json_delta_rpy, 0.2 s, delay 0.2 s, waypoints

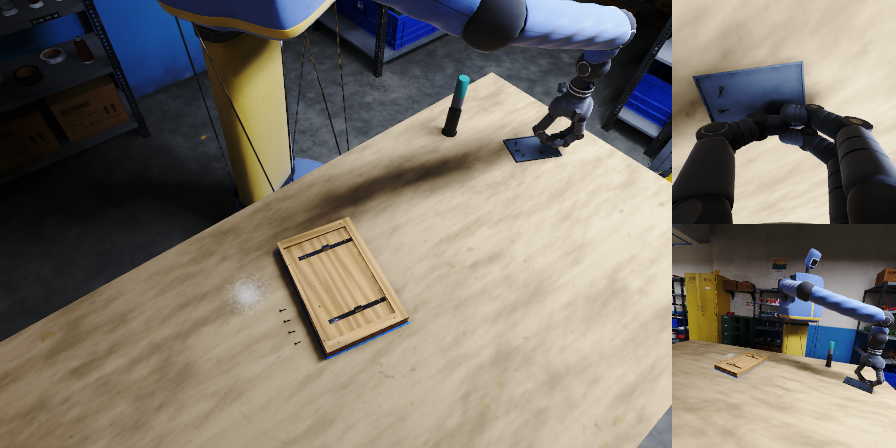R 861 117 35, 0 0 -100, 89 46 0, 0, tips 0 -5 157, 15 6 159, -15 4 159. Base. Camera 732 -1055 954, -27 53 -80, 89 45 1

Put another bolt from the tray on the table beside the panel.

{"arm": {"position": {"x": -23.1, "y": -42.6, "z": 34.6}, "rotation": {"roll": -0.2, "pitch": 0.2, "yaw": 8.4}, "thumb": {"thumb_x": 0.0, "thumb_y": 1.9, "thumb_z": -1.0}, "index": {"index_x": 0.0, "index_y": -3.3, "index_z": -1.9}, "middle": {"middle_x": 0.0, "middle_y": -1.8, "middle_z": -0.8}}, "base": {"forward": 0.0, "left": 0.0, "turn_left": 0.1}}
